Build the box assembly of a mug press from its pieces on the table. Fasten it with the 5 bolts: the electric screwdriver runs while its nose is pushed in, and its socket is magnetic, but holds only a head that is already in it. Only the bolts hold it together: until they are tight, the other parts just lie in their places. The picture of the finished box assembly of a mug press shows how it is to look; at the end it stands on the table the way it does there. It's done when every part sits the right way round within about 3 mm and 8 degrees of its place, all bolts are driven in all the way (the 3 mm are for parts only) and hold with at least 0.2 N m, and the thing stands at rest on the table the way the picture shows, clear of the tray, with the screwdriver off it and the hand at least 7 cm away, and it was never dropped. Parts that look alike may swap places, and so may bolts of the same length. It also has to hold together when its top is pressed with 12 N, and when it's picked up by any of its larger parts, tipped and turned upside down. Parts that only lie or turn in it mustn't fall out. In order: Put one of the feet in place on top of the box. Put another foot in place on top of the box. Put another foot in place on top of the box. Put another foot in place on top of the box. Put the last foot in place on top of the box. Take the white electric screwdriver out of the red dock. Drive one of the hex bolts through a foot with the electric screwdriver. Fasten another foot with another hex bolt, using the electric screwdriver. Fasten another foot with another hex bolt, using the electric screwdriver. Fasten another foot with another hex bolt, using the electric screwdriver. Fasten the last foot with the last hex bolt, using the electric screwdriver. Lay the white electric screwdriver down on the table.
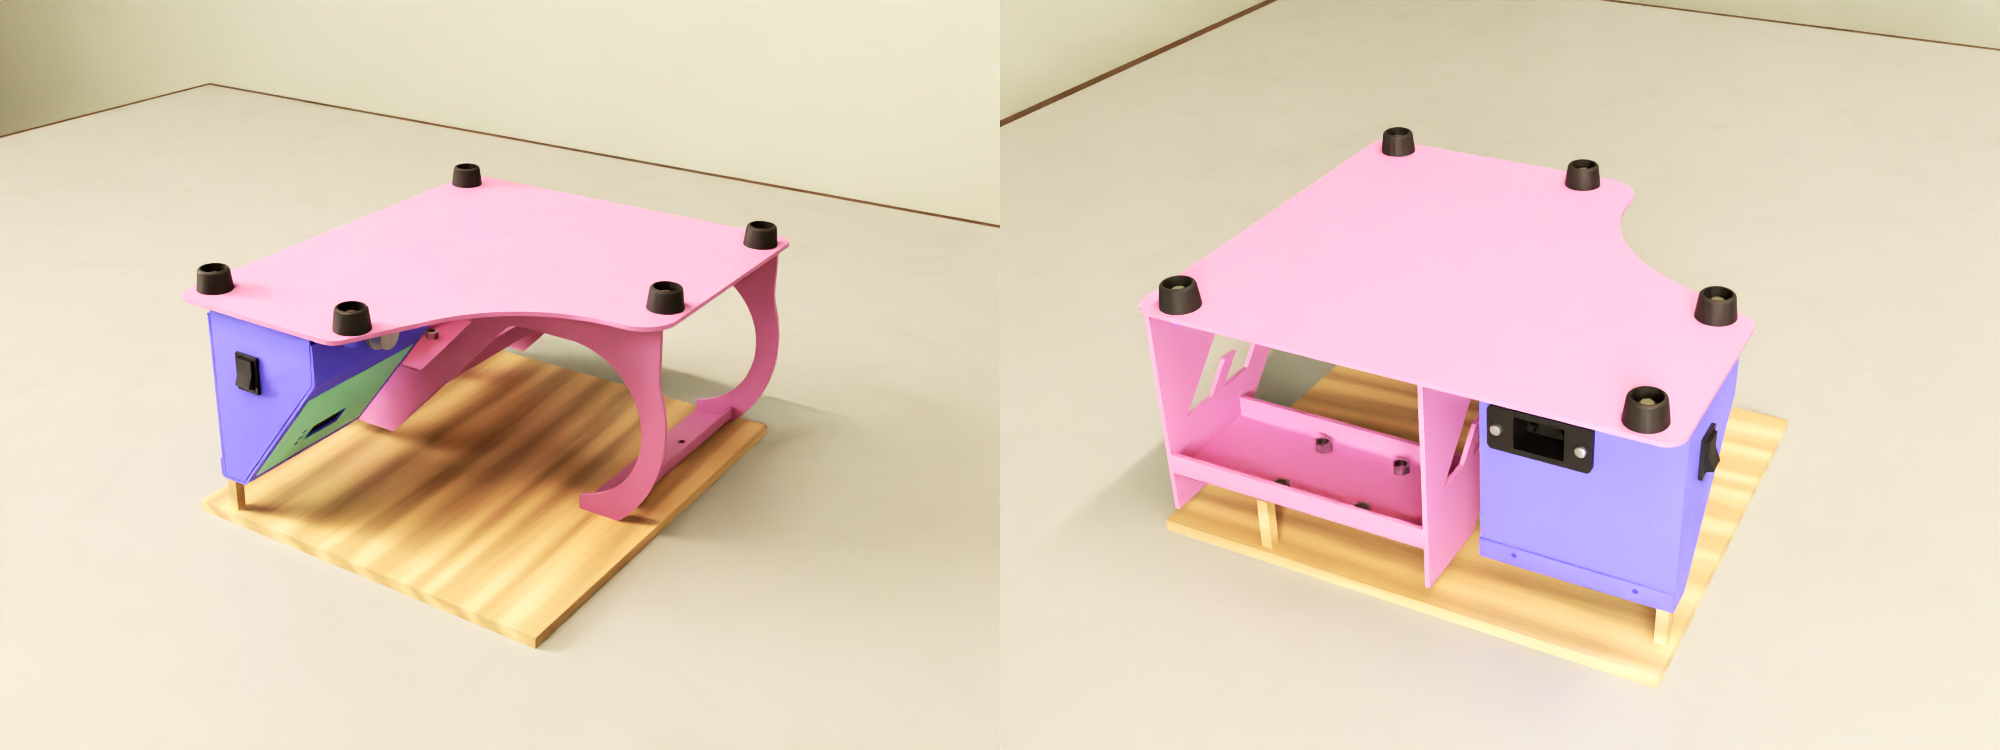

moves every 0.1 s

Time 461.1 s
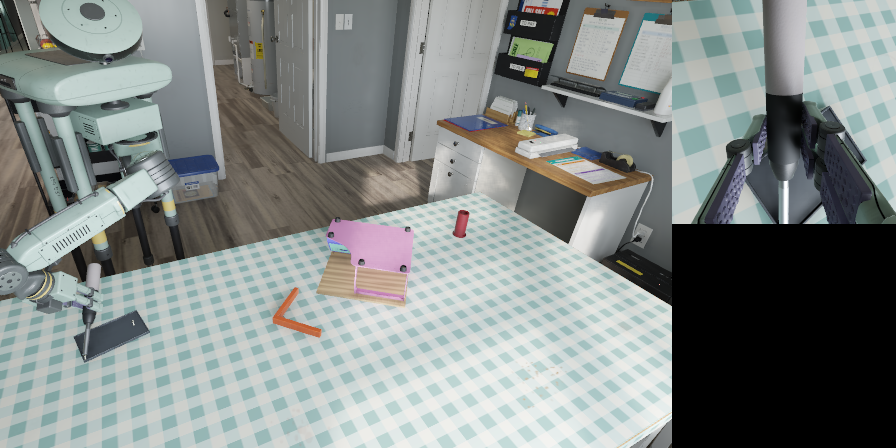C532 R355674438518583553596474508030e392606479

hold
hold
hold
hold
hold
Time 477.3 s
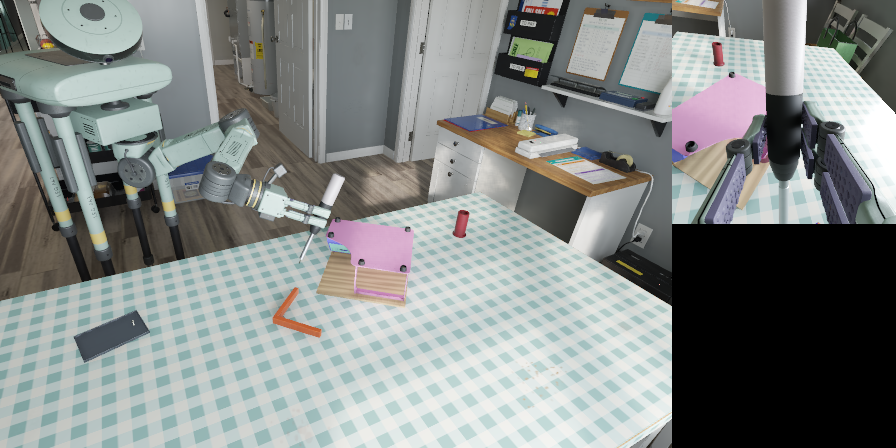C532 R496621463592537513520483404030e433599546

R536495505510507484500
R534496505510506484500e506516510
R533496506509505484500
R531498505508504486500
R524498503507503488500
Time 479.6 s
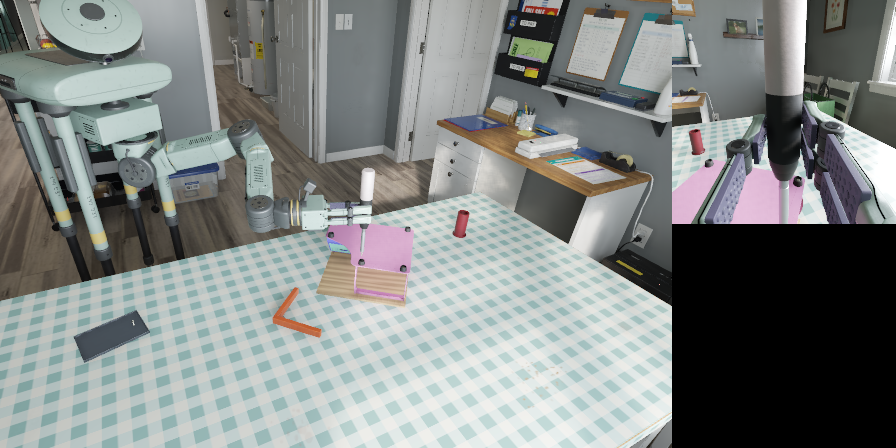C532 R520620467600496505505500400030e437608550

R502510502
R500508501
R500507501
R500506500
R500504500
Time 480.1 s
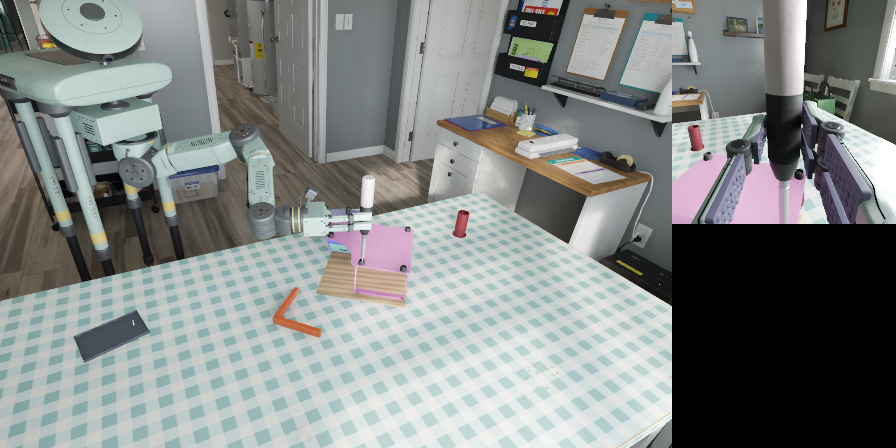C532 R521625467600496505505500400030e437610550

hold
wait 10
R499500500
hold
R500501500
R500501500
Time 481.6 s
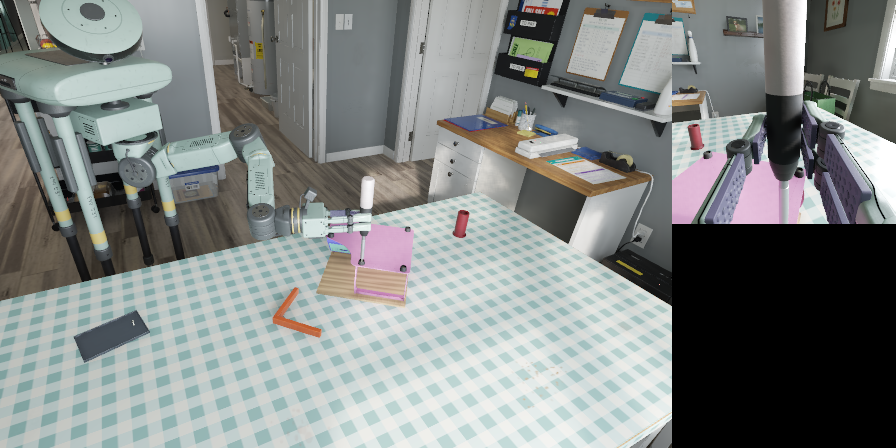C532 R521626467600496505505500400030e437611550

R499501500
hold
hold
R500499500
R501499500
R500499501
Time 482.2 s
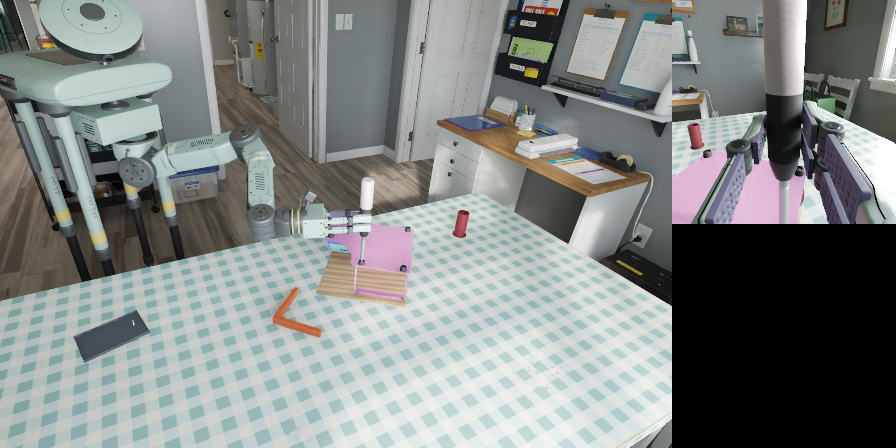C532 R521627467600496505505500400030e437611550

R499499502
hold
R499499501
R499499499
hold
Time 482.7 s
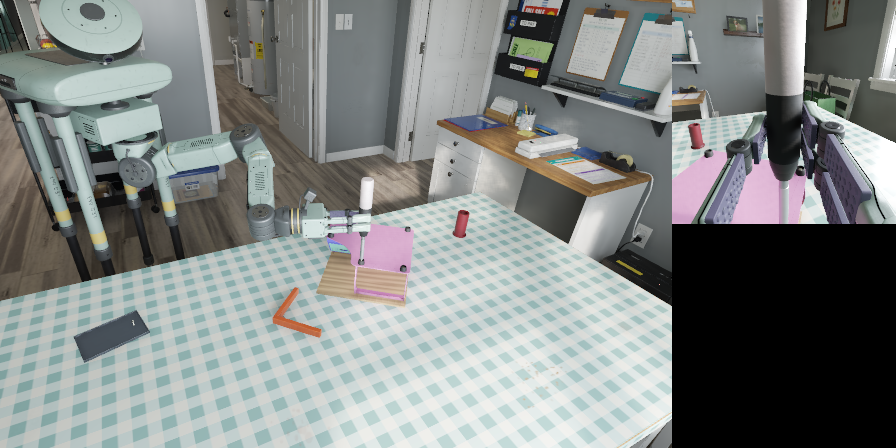C532 R520626467600496505505500400030e437611550

R500500499
hold
R500501500
hold
R500500500
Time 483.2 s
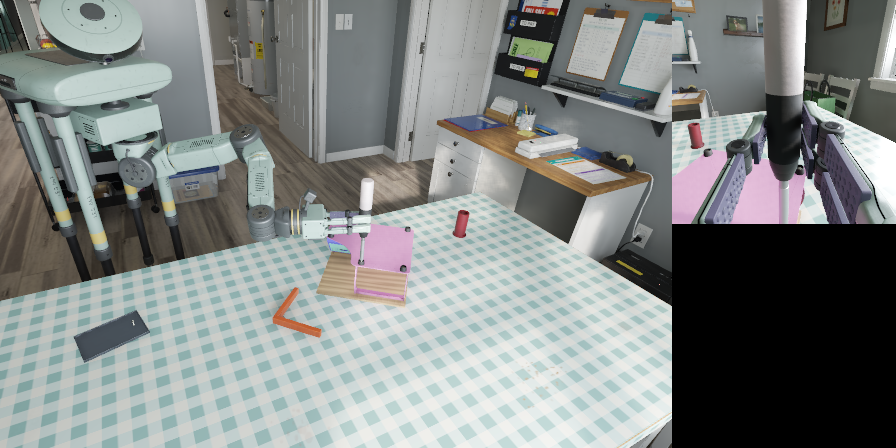C532 R520627467600496505505500400030e438611550

hold
hold
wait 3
R500501500
R500503500
R500503500
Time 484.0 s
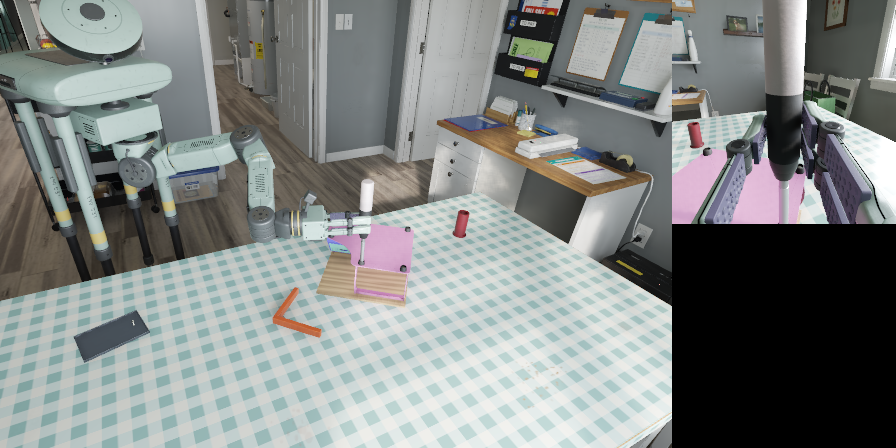C532 R520628467600496505505500400030e438612550

hold
hold
R501501500
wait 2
R500501501
hold
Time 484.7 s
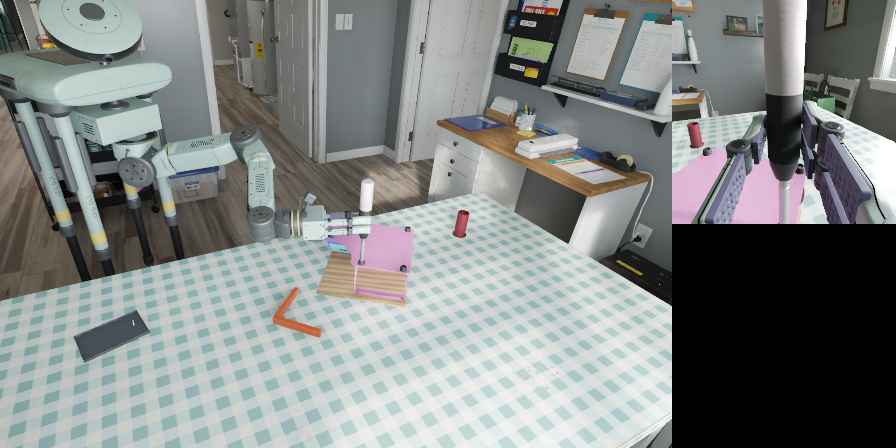C532 R520628467600496505505499400030e438612550

R499501500
hold
R499501499
R500501499
R501501499
R501501500
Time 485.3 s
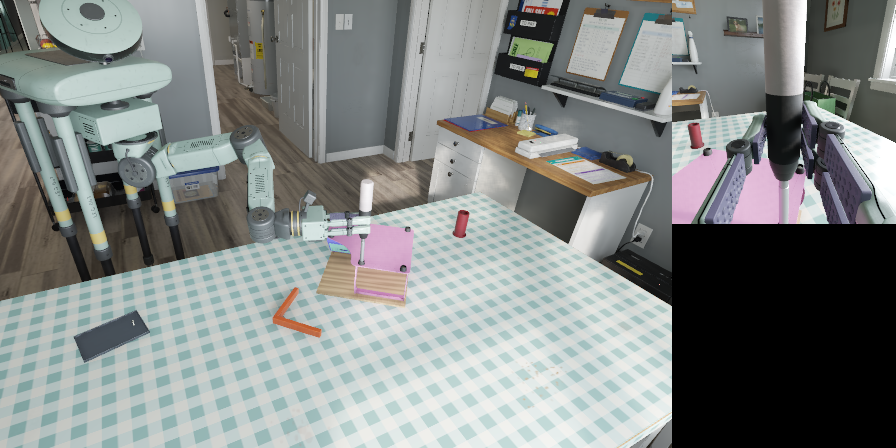C532 R520628467600495505505500400030e438612550

R501501501
R500501501
R499501501
R499501501
hold
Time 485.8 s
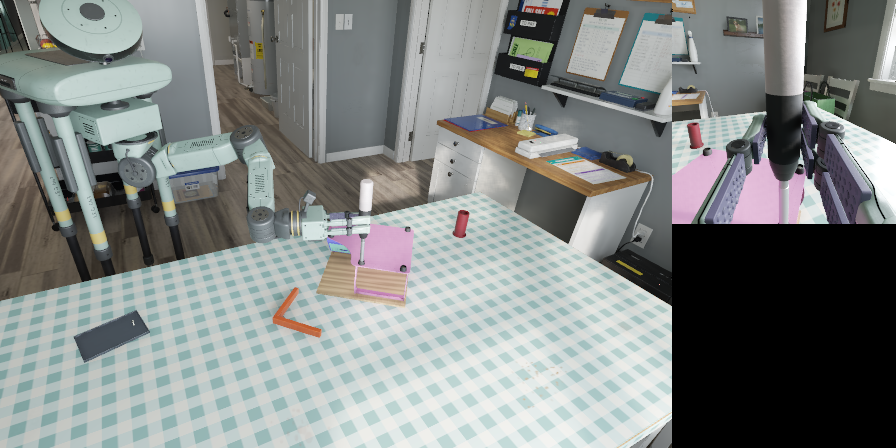C532 R520628467600495505505499400030e438612550

R500502500
hold
R500502500501500501500
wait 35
R500503500
hold
R500504500
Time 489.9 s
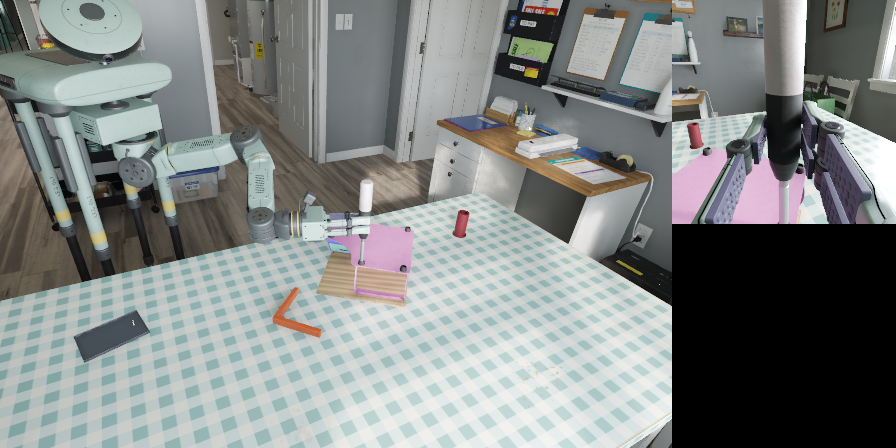C532 R520628467600495505505499400030e438612550

R500504500
R500504500
R500505500
hold
hold
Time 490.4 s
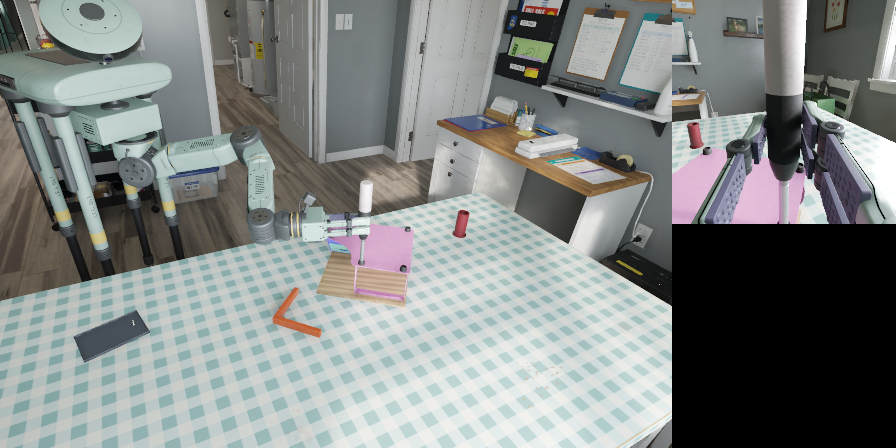C532 R520629467600495505505499400030e438613550

hold
R501505500
hold
R500505500
hold
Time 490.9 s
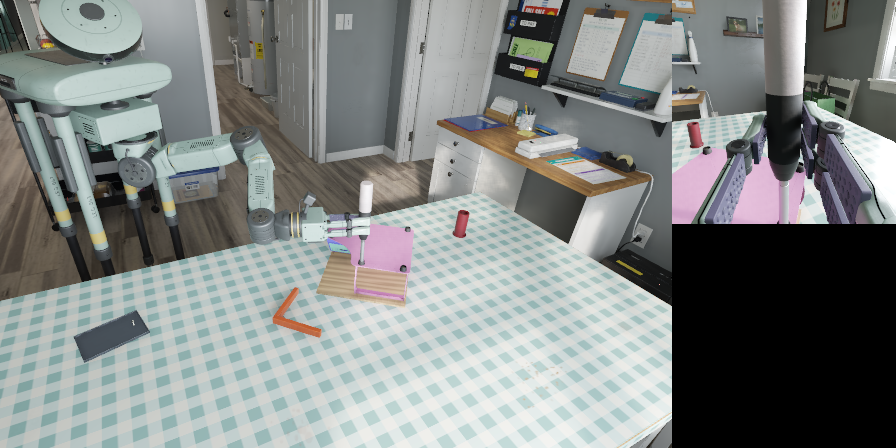C532 R520629467600495505505499400030e438613550

hold
hold
hold
Re506533507
hold
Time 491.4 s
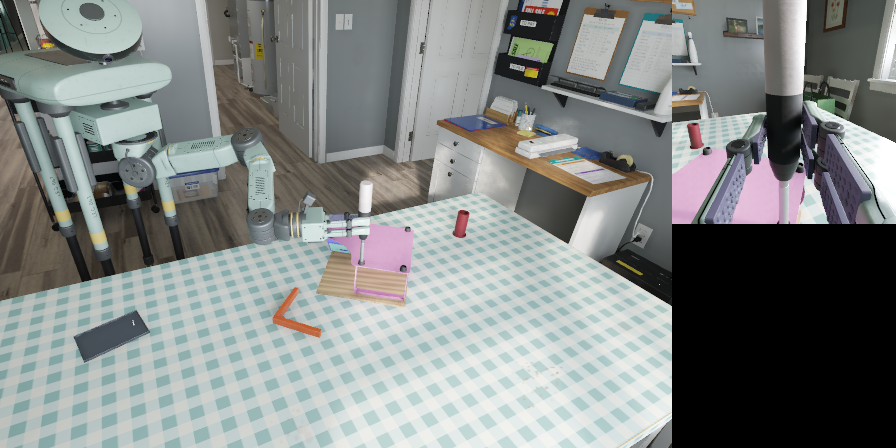C532 R520629467600495505505500400030e439618551

R501505501
hold
R501504500
R501505500
hold
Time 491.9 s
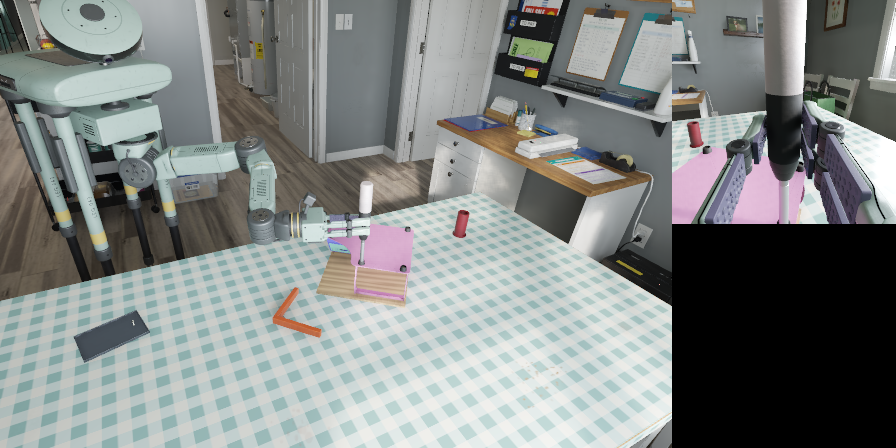C532 R520629467600495505505499400030e439621552

R501505500
hold
hold
R501505500
hold
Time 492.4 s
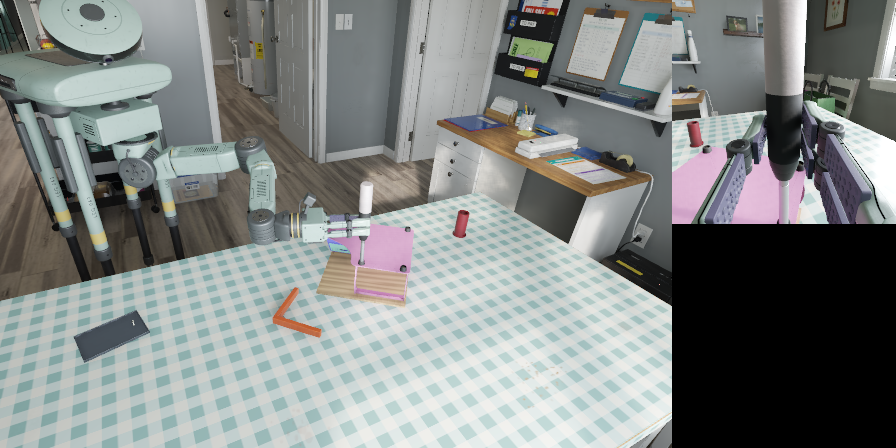C532 R520629467600495505505499400030e439621552

R501505500
hold
R501505500
hold
R501505500
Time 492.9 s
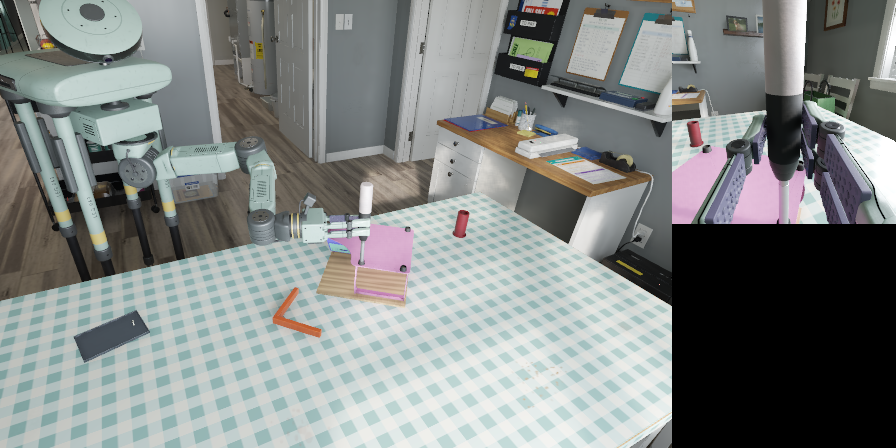C532 R520630467600495505505499400030e439621552

R501506500
hold
R501505500
hold
hold
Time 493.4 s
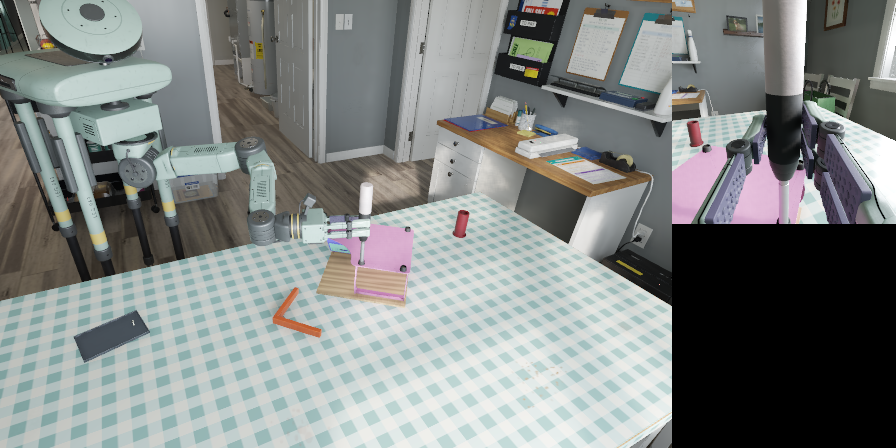C532 R520630467600495505505499400030e439622552

R501505500
hold
hold
hold
R501505500
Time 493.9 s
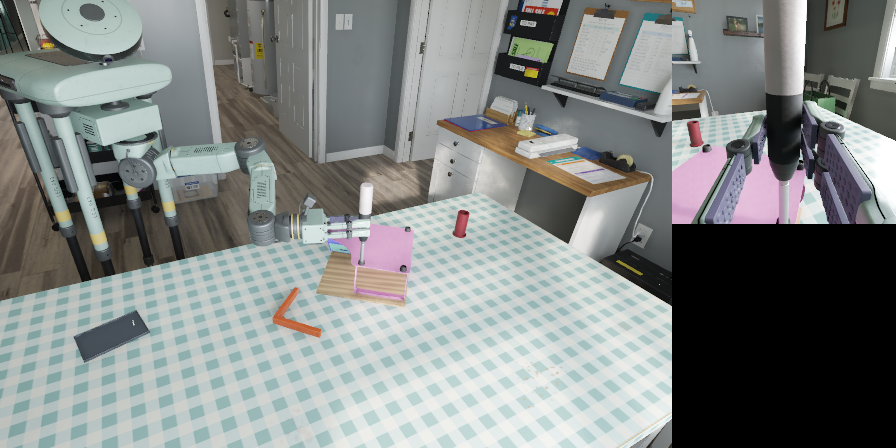C532 R520630467600495505505499400030e440622551

hold
hold
hold
Re503551504
hold
hold
